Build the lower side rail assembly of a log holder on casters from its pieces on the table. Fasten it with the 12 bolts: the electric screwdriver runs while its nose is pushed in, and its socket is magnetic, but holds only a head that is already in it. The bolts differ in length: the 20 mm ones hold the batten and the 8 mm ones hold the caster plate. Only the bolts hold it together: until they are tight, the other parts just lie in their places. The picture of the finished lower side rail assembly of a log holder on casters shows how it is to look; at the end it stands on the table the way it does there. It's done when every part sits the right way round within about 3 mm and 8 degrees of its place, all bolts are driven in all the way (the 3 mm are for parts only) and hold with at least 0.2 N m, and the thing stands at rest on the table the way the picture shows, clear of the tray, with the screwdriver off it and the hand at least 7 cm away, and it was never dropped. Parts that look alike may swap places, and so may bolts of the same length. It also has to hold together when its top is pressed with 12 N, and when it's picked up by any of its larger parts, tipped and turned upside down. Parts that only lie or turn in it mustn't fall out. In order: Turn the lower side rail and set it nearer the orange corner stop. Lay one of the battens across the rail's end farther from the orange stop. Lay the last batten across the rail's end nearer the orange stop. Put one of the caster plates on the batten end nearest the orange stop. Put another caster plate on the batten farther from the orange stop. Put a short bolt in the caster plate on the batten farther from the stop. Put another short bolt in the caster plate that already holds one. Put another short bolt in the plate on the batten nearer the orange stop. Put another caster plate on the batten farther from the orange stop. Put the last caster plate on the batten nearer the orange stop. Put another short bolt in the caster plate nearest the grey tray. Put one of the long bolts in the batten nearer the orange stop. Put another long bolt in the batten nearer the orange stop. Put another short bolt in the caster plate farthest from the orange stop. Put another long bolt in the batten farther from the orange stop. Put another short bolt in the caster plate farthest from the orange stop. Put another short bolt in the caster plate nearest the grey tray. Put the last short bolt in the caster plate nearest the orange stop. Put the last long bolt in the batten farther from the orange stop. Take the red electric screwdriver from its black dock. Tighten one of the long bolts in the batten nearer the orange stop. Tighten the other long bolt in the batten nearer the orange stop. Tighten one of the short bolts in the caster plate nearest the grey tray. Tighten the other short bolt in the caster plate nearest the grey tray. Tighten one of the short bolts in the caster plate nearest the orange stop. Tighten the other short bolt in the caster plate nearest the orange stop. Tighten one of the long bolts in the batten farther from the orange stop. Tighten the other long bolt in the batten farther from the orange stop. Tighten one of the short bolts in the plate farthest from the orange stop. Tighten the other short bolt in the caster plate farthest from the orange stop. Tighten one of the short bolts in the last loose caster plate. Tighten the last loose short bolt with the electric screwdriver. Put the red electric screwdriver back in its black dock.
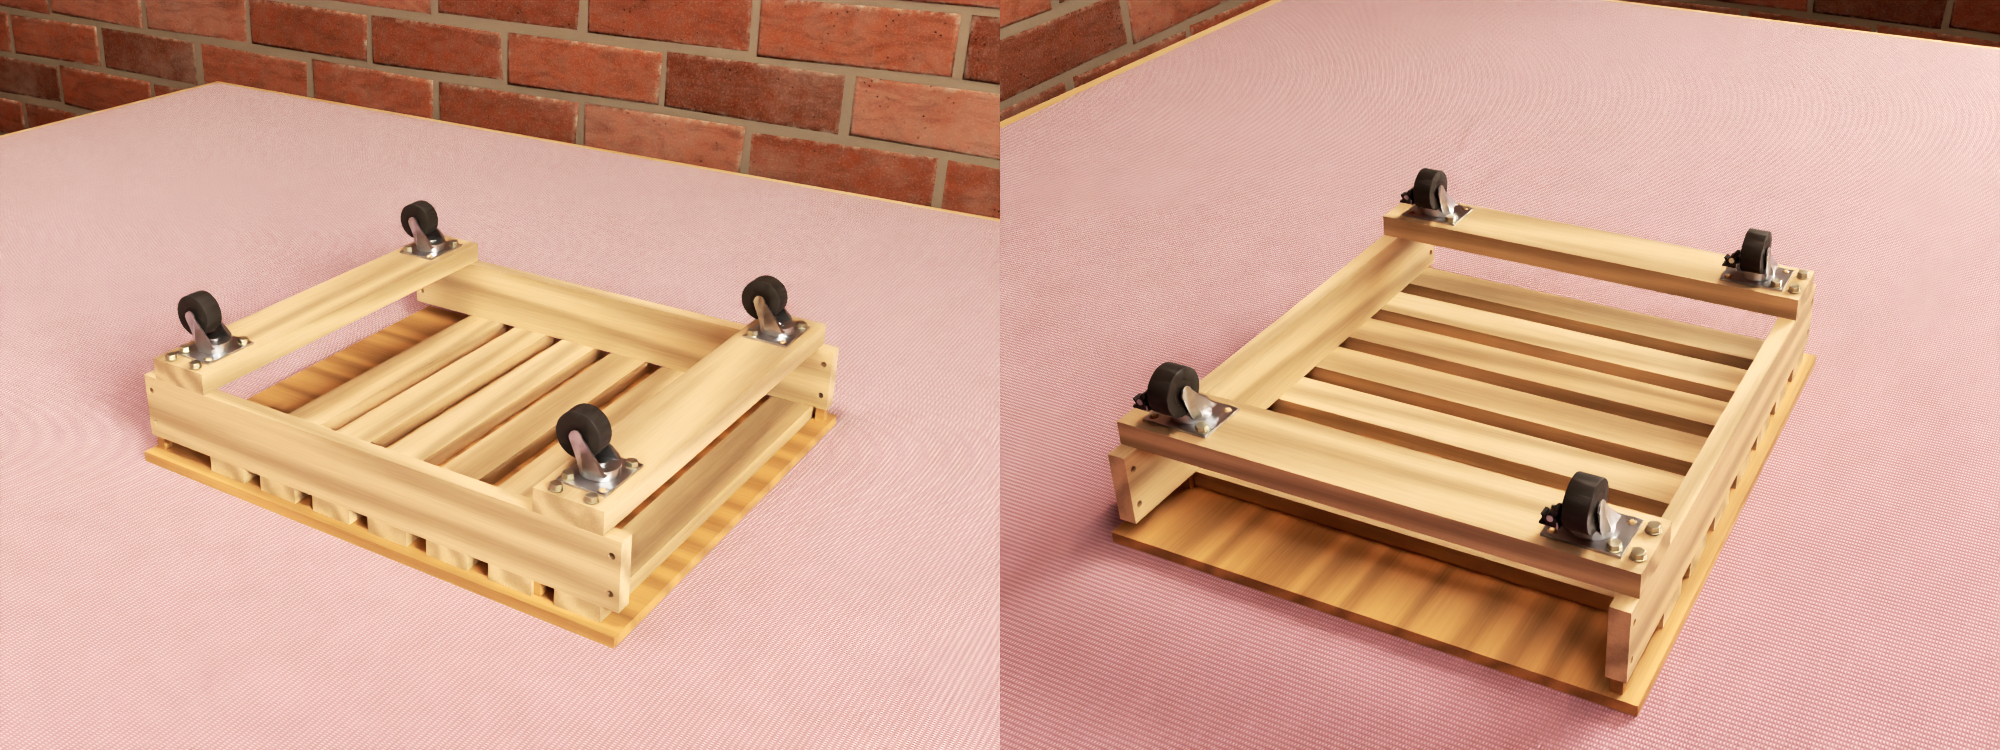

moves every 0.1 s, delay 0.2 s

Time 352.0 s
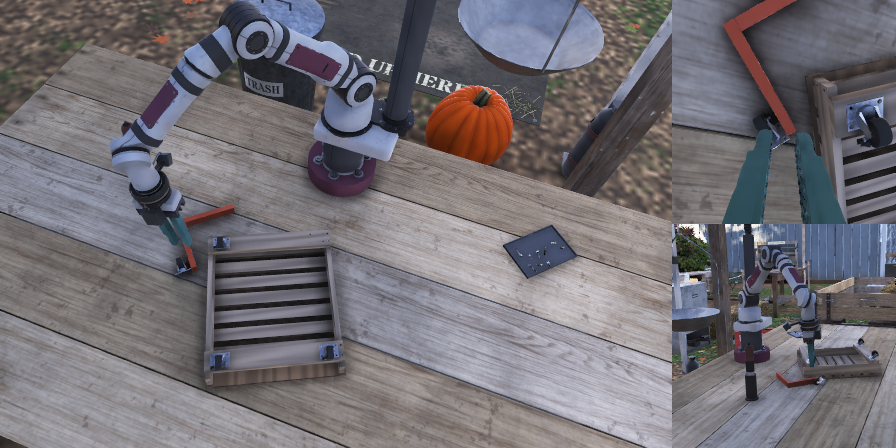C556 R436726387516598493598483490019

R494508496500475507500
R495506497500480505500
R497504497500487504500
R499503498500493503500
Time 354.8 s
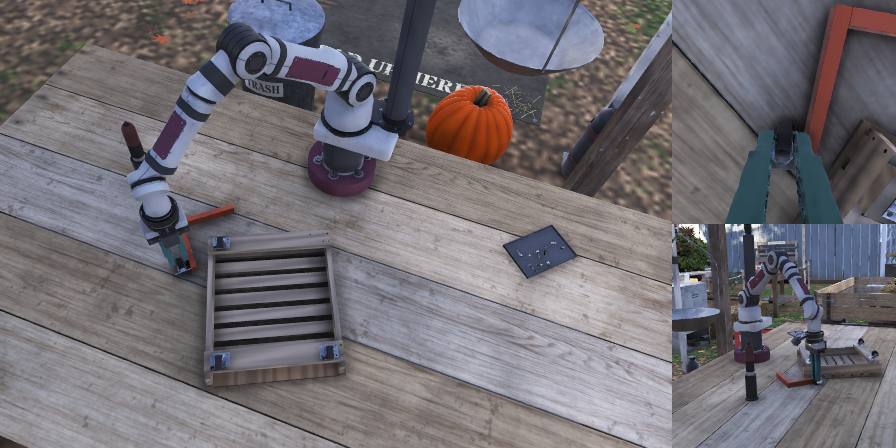C556 R432740384502600497589499546016

R500501500500500500493
hold
R499501500500500500494
R500501500500500500496
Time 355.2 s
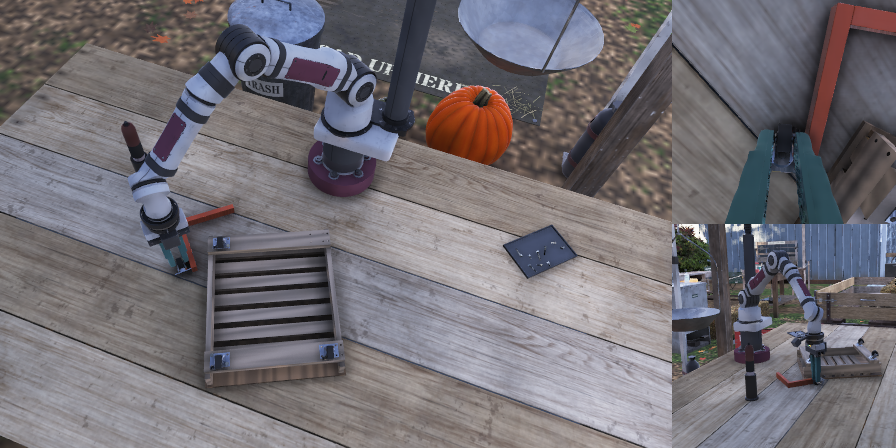C556 R432740384502600498589499546016

hold
hold
hold
hold
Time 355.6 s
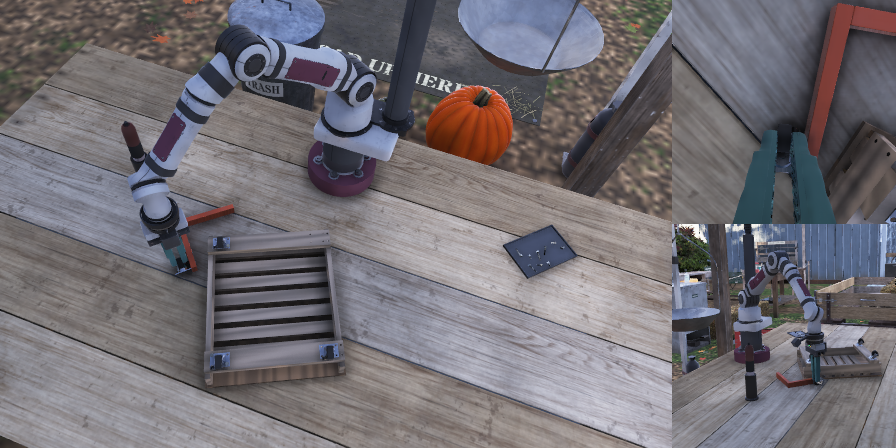C556 R432740384502600498589499546010

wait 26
R500499500
R500497500
R500494500
R500491500
R500489500500501500500
R501487500500503500500
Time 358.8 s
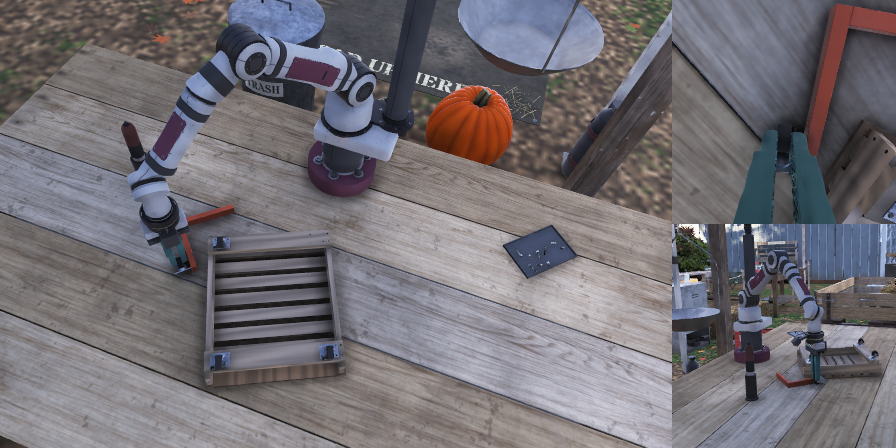C556 R432739384502600498589499546010

R504483500499507499500
R507479500497511498500
R510474501495517496500
R513468501494523494500
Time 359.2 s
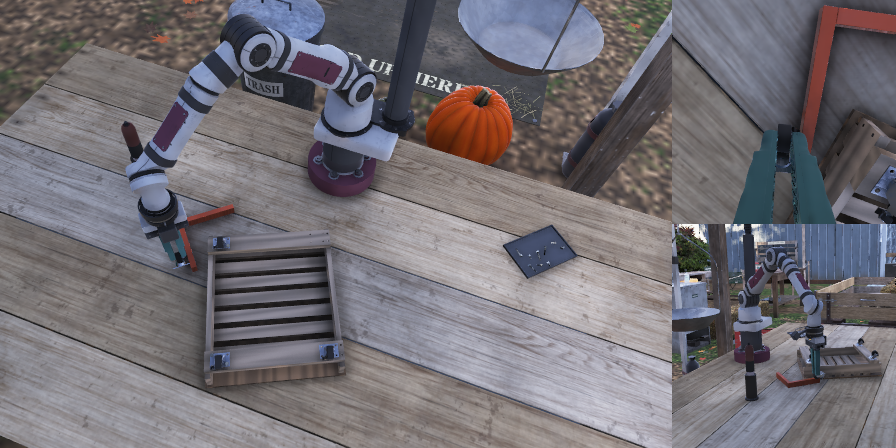C556 R433733384502600497591499541010

R516466501494527493500
R517467502494530491500
R518470502494532489500
R518474502494532488500
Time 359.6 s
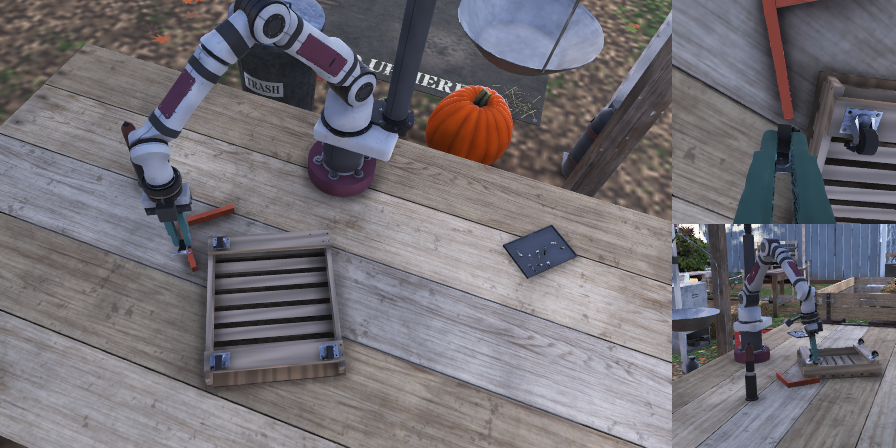C556 R439720385506599487599495510010

R519477502495531487500
R519479501495530485500
R519482501496530484500
R519484501496530483500
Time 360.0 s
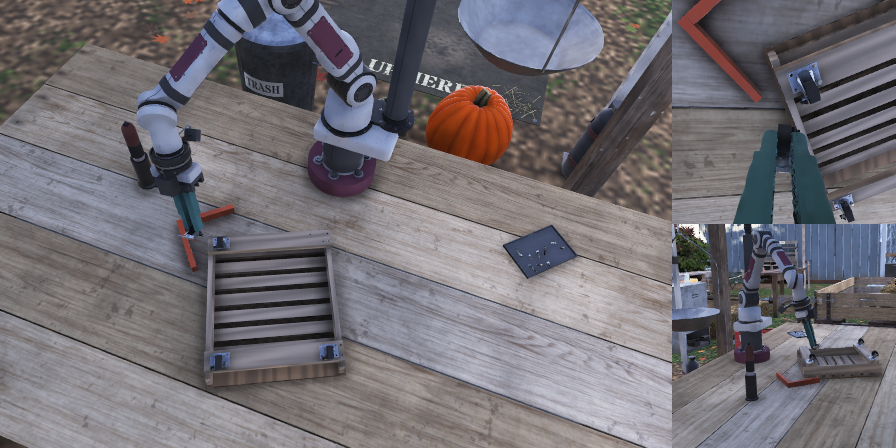C556 R446708386513596474591478464010

R519487501497529482500
R519490501498528481500
R519493502499528480500
R519496502499527479500
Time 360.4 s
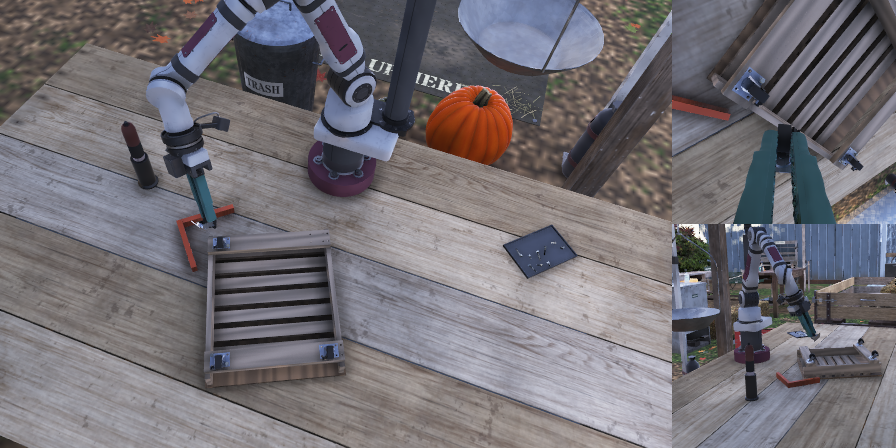C556 R455701387521590461558456431010

R519499503500526478500
R520501503501525477500
R519504503502524477500
R519507502502523476500
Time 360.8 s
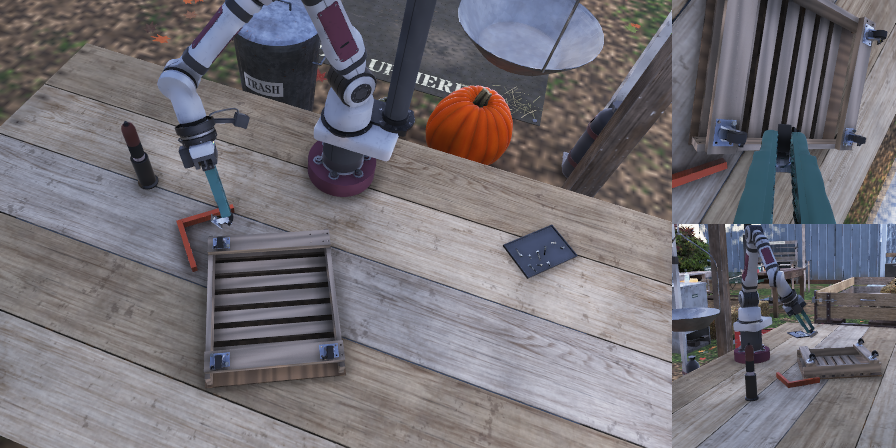C556 R463699388529582450510446417010

R519509502503522475500
R519511502504521474500
R518515502505520474500
R517520502506518474500
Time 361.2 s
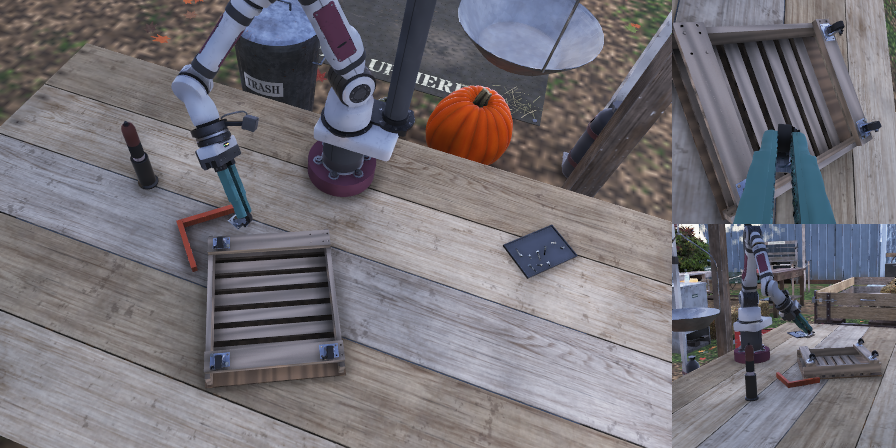C556 R471702389538572441461455420010

R515523502505516476500
R512525503505513480500
R508525503504509485500
R506522502503506490500
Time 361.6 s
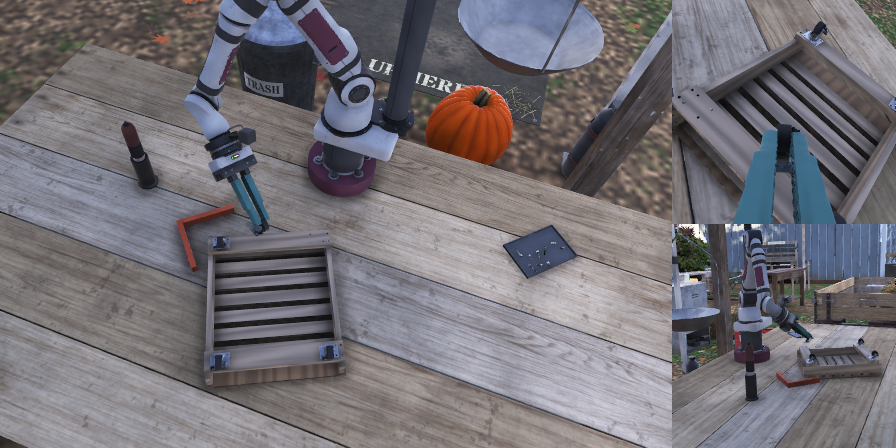C556 R479710390546561435428484433010

R504516501502503495500
R502510501
R500505500501500500500
R500502500
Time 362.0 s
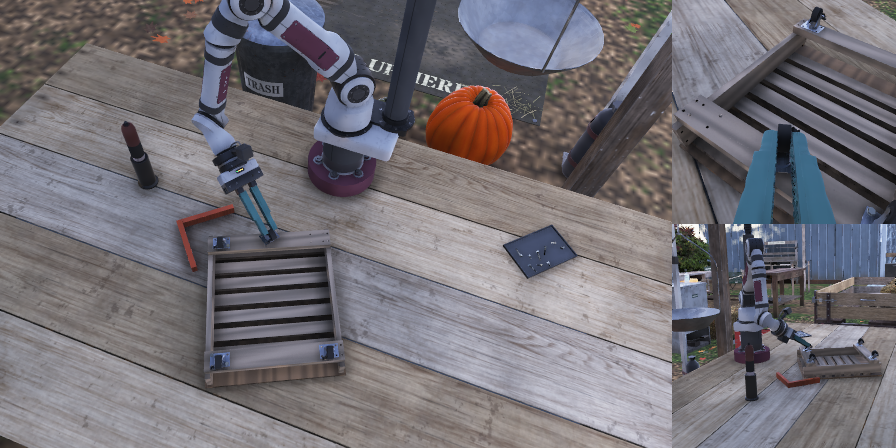C556 R481719391550555433420500440010

hold
hold
hold
hold
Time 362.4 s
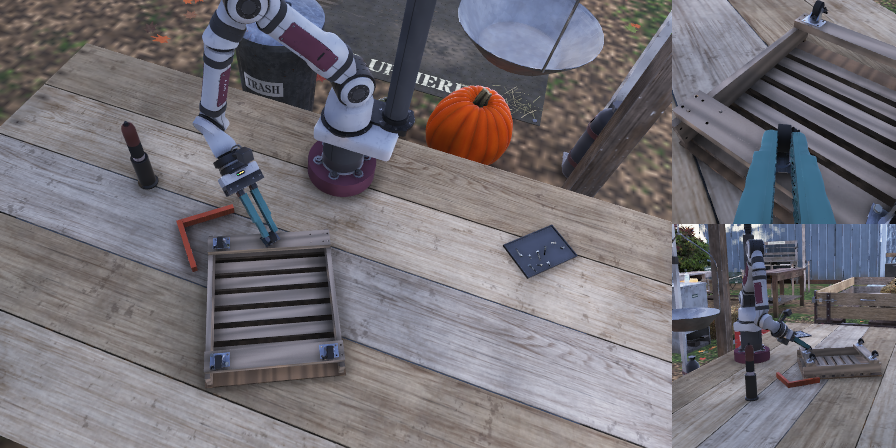C556 R482721391550556434420501440010

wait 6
R499501500500501500500
R499503499499501500500
R500504499499501500500
R500504500
R500503500
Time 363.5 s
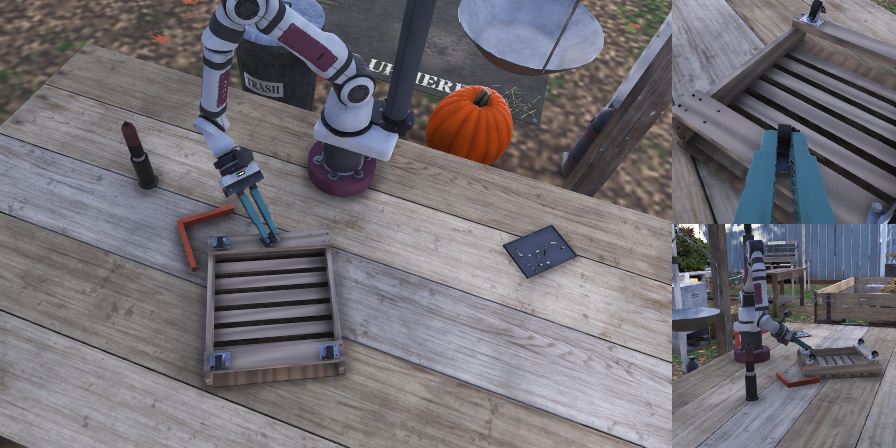C556 R481722391549555433419500441010

R499503500
hold
hold
R500502500
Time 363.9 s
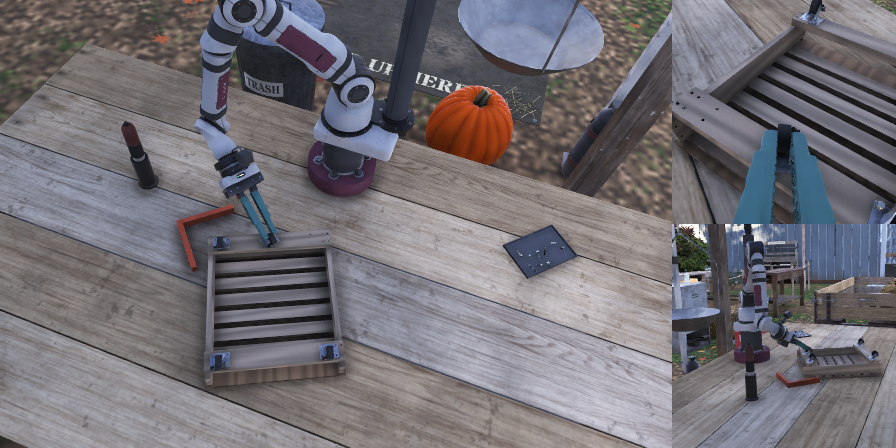C556 R481723391549555432419500441010

hold
hold
R500502500501500500514
R500502500501500500511
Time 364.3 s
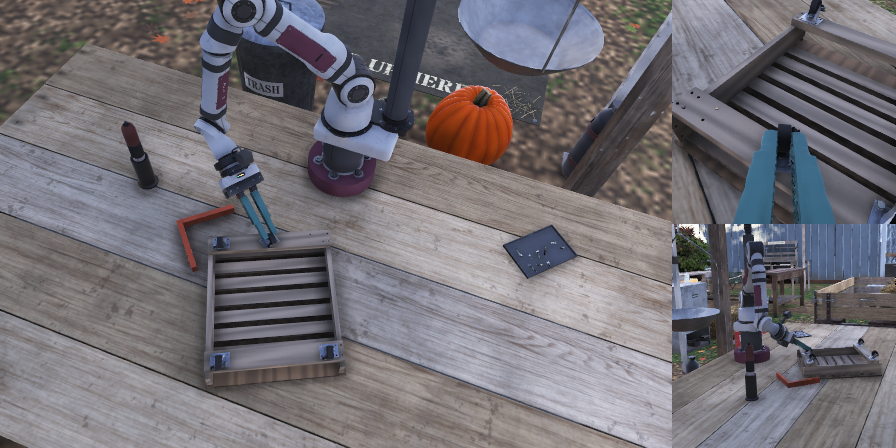C556 R481723391549555432419500441010

hold
hold
hold
hold
hold
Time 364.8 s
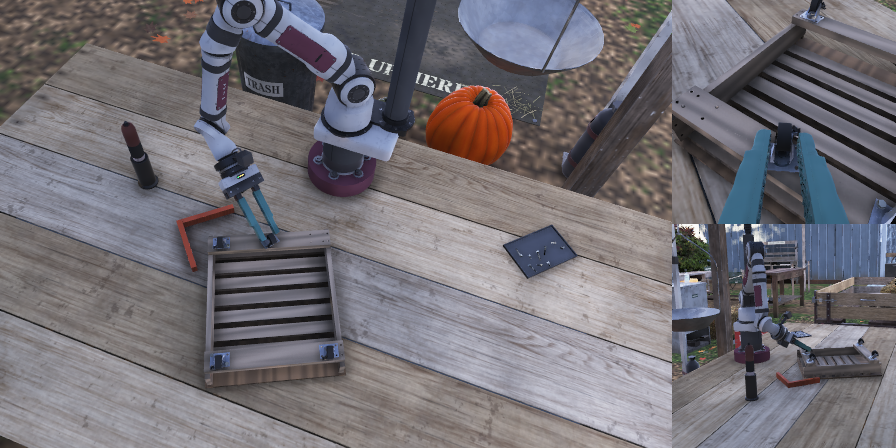C556 R481723391549555433419501441021

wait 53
R499499501
R498498502
R497496504500499501500
R497494506499497503500
R497492507497493505500
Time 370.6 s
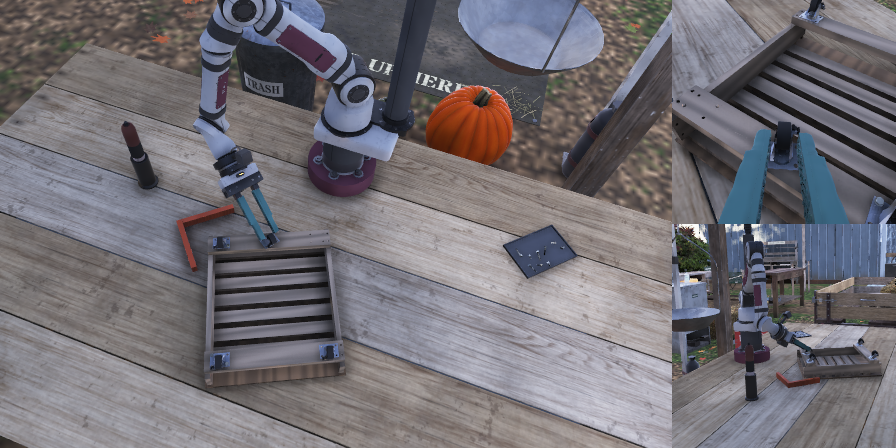C556 R481723392549556433419500441021

R498490507496488508500
R500490505495483512500
R502490503494478514500
R503492501494475516500
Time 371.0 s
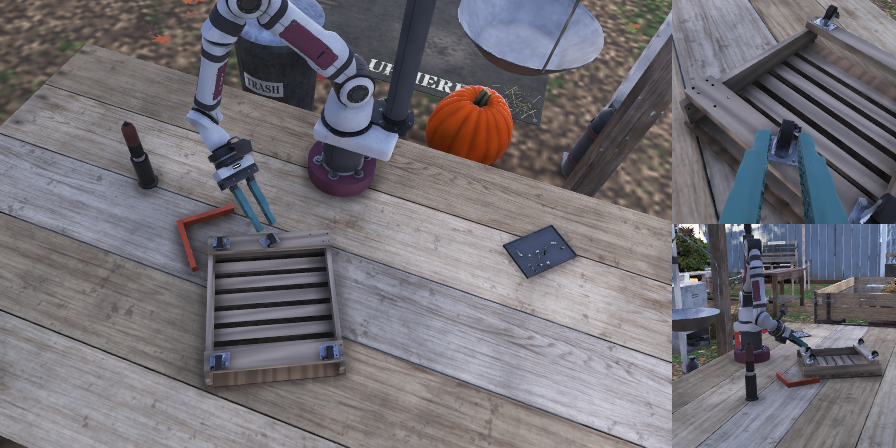C556 R480719395552558437428489431021

R504495500493473517500
R504497500493472517500
R503499500493472516500
R503500500493472516500
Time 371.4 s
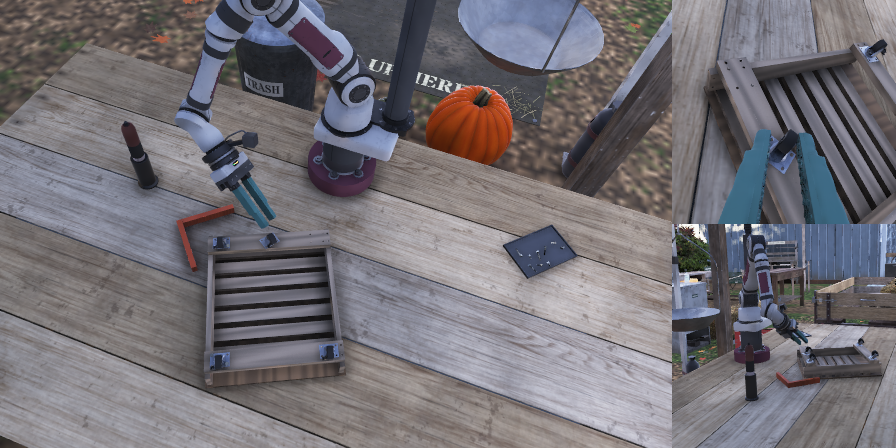C556 R481716395559565452465467412021

R503500500494472516500
R502499500494472516505
R502499500494472515500
R501499499494471514500
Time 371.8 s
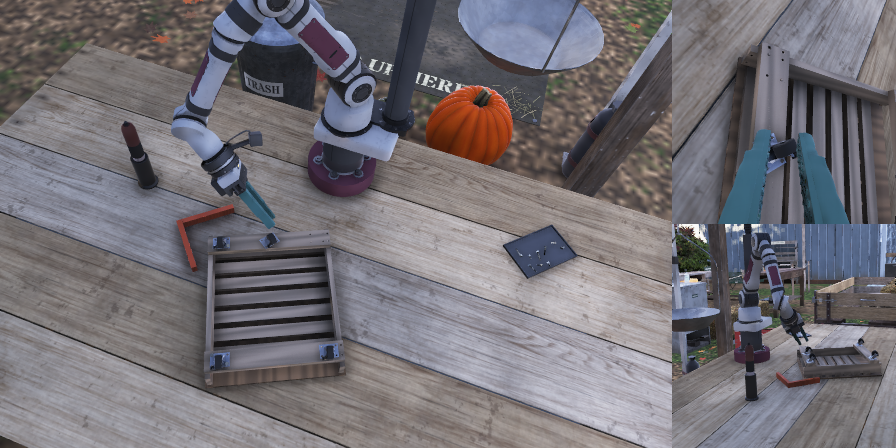C556 R482715395558576470513455412021

R500499499494471514497
R501499499494471514500
R500499499494470514500
R499499499494470513500
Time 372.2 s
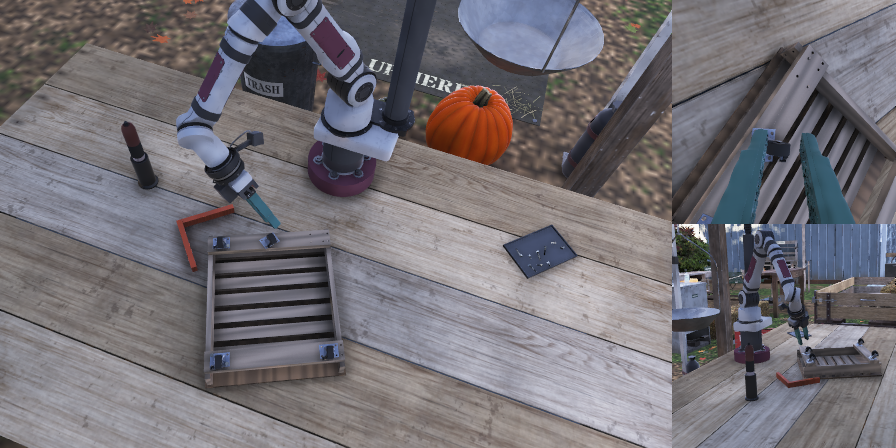C556 R483715395550586486559455433024

R499499499495471513500
R499500498495471513500
R499500497495470512500
R499499496495469512500
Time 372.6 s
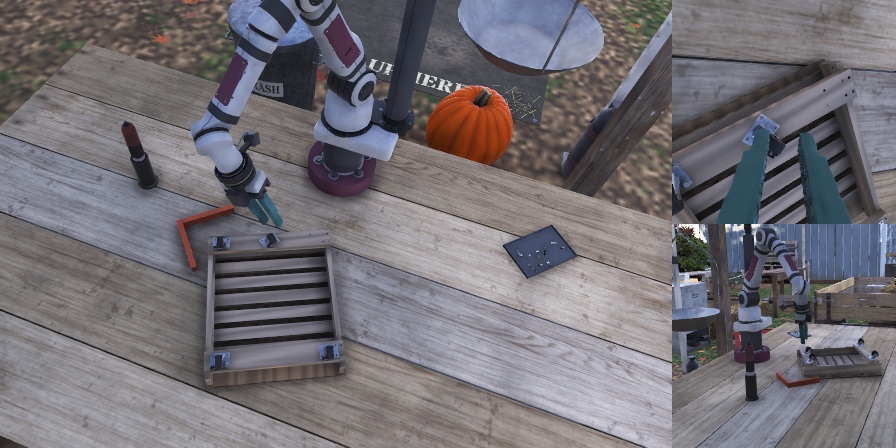C556 R483715395535594498589466471023

R499499496496469512500
R498500496496470511500
R498500495496471511500
R499499495497474510500
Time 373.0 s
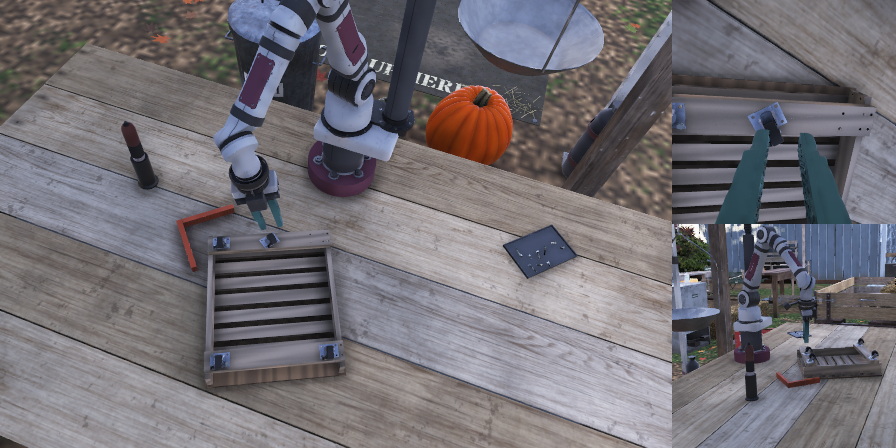C556 R482715393517599503597483518023

R500499496497478508500
R500499497498483506500
R499499497499489504500
R500500499499494502500
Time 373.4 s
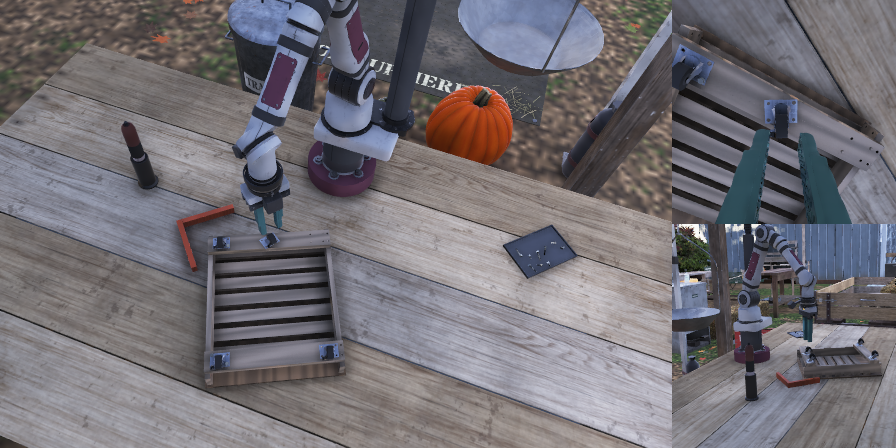C556 R482714391502600501585497553023

R500500500
hold
hold
hold
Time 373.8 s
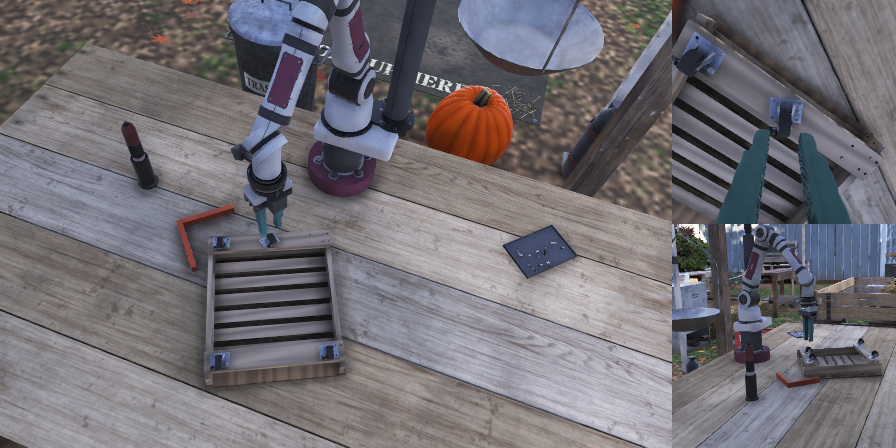C556 R482714390499600500580500559023

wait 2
R500503500
R500508499
R501514499
R501518500
R501516501
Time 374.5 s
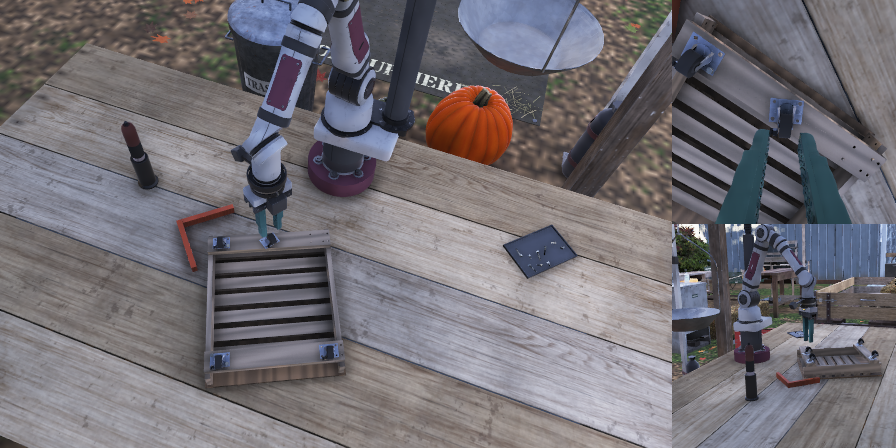C556 R482716390500600500581500559023

R500511501
R500506500
hold
R500500500
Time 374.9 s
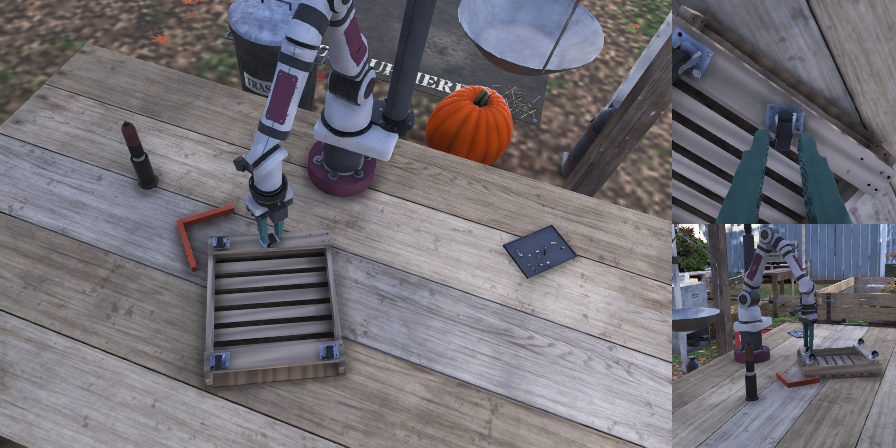C556 R482722390500600500581500559023

R500500500500500499493
hold
R500500500500500500500
hold
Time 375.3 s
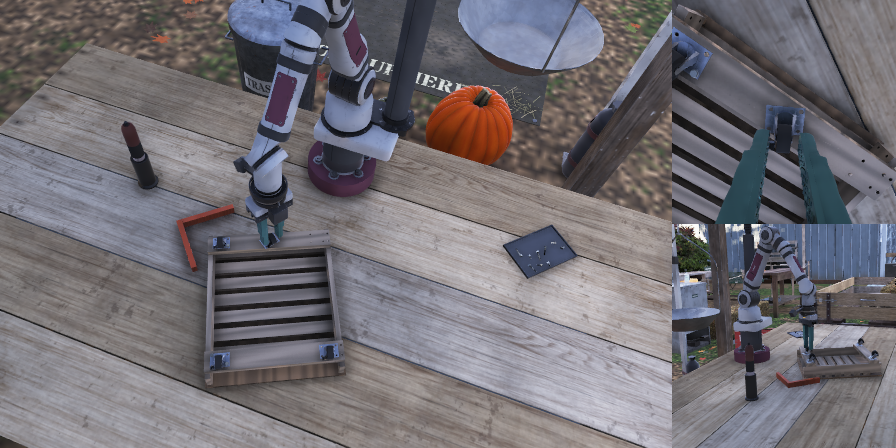C556 R482723390500600500581500559023

R500500500500500500493
hold
R500500500500500500496
hold
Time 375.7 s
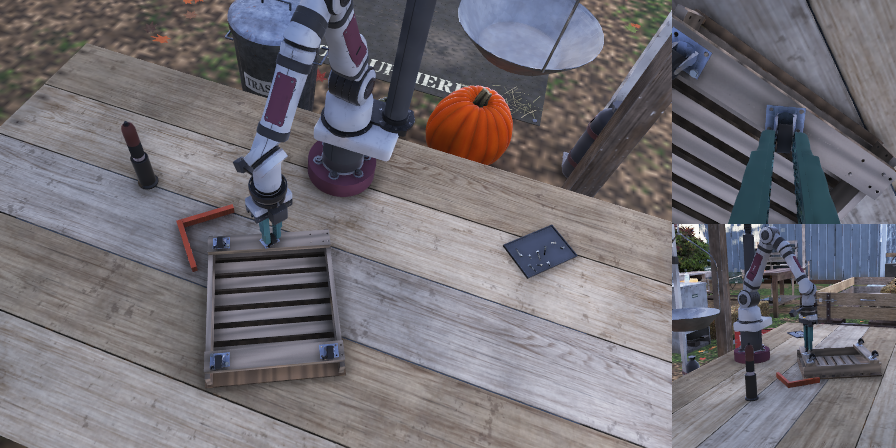C556 R482723390500600500581500559011

R500500500500500500496
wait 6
R500499500
R500497500
R501495500500501500500
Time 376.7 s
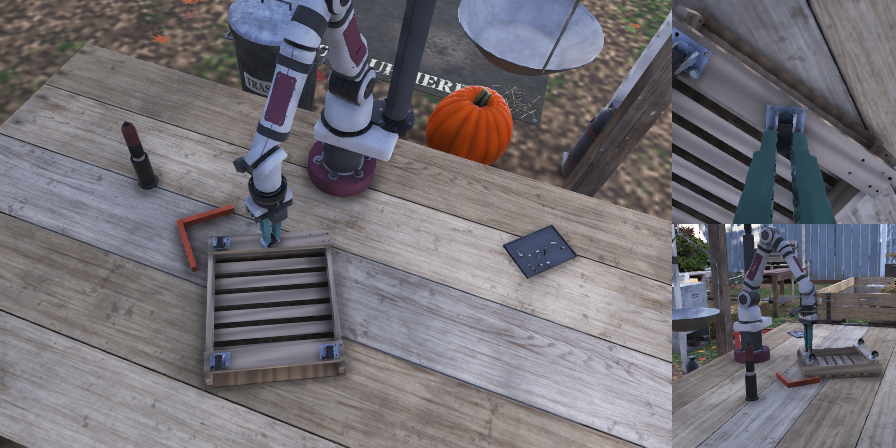C556 R482723390500600500581500559011

R504493500500503500500
R510491501500506500500
R518489501500511500500
R526490501500516500500
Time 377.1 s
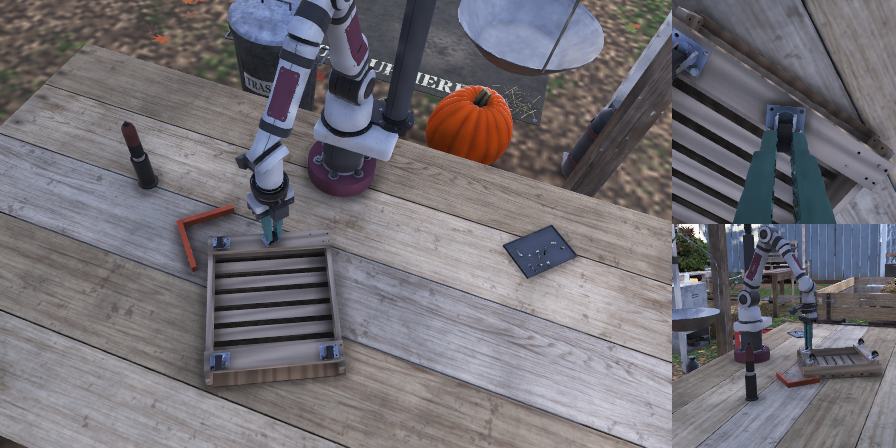C556 R484720391500600500583500556011

R533493501500520499500
R535497502500522499500
R532501502500520499500
R527505502500516498500
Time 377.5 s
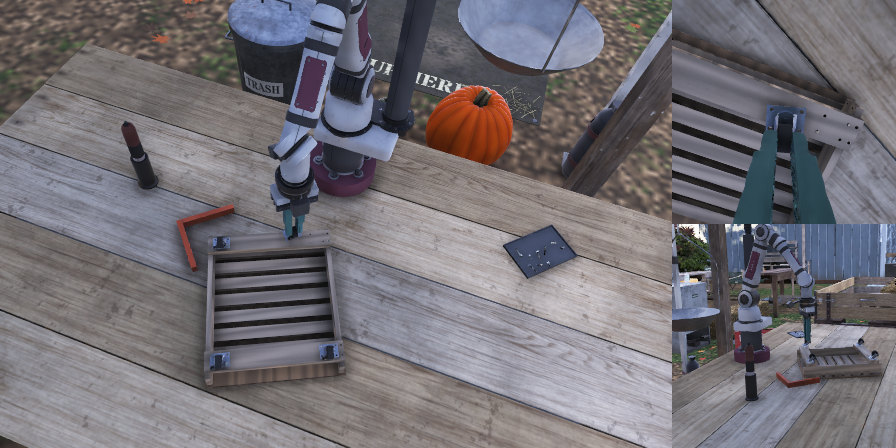C556 R496717391499600500594501533011

R518507502500512498500
R510507501500507499500
R505507501
R502505500
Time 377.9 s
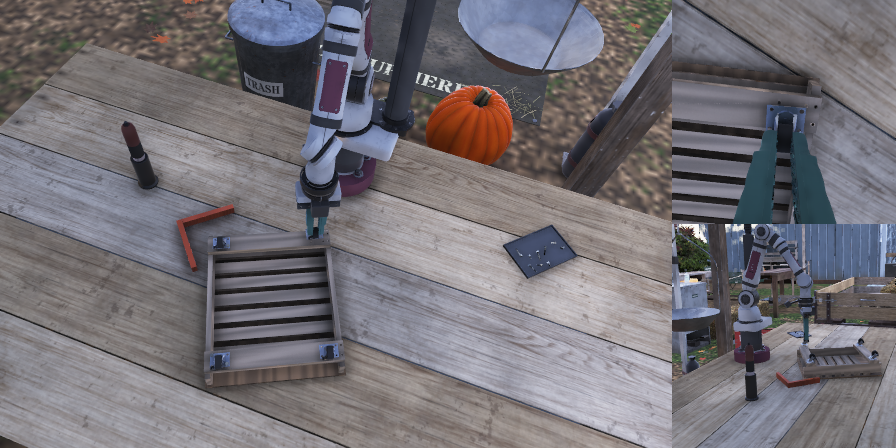C556 R505719393500600500599500512011

hold
R500501500
hold
hold
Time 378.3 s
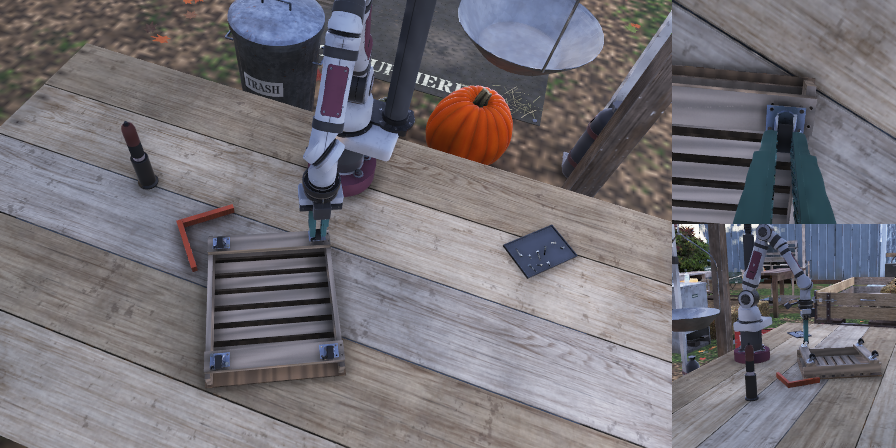C556 R506720393500600500599500511011

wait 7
R500501500
R500503501501501501500
R500504502
R500504501
R500504499
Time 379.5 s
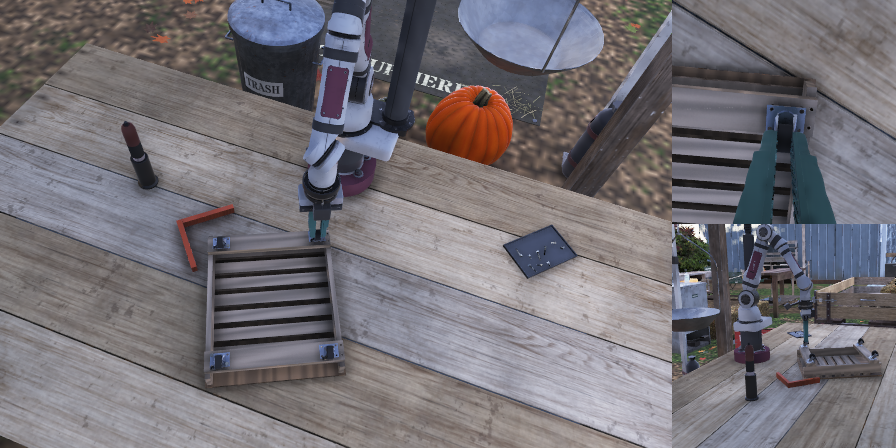C556 R506721393499600501599500511011

R499503499
R499502500
R500502500
hold
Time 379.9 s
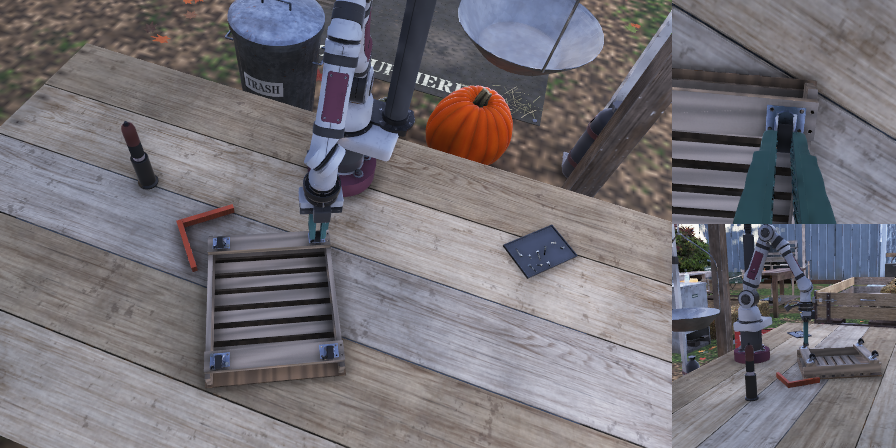C556 R506723393499600501599501510011

hold
hold
hold
hold
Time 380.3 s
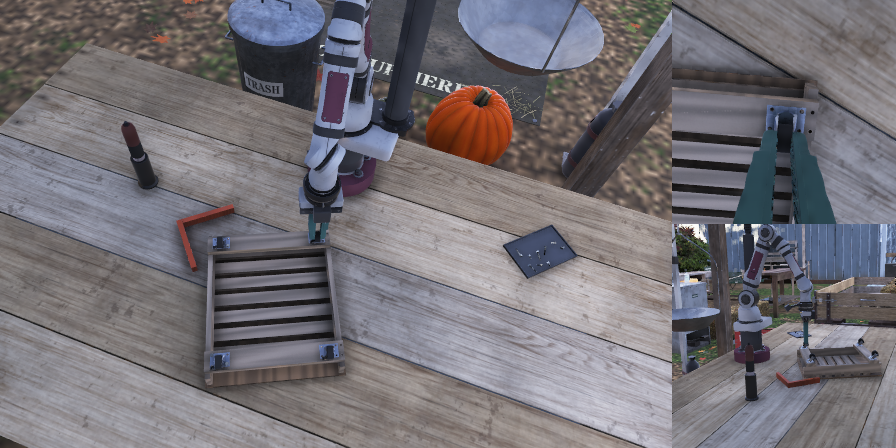C556 R506723393499600501599501510011

hold
hold
hold
hold
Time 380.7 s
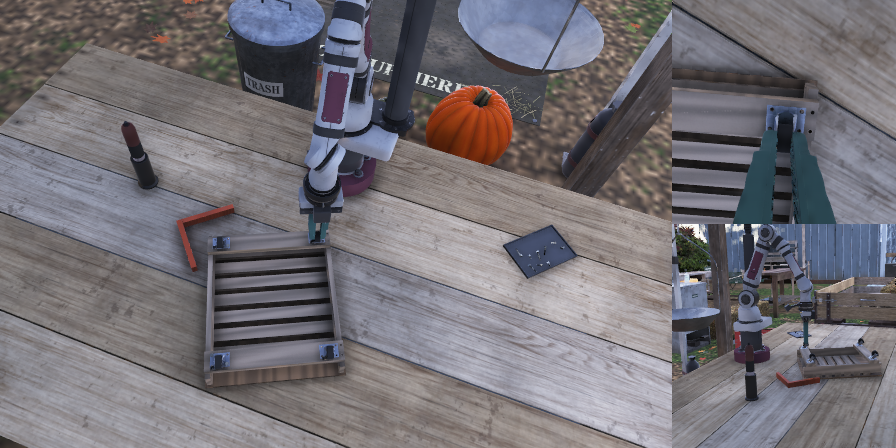C556 R506723393499600501599501510011

hold
R500502500500500500514
R500502500500500500510
hold
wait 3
